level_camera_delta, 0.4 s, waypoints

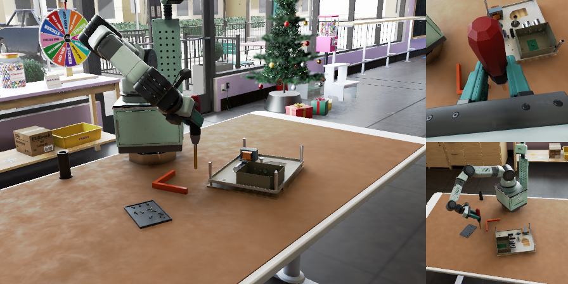R -64 310 1209, 40 58 71, 87 0 -49, 31. Camera 572, -1 30 95, 100 2 0

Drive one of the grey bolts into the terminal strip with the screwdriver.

R399550395504534498469
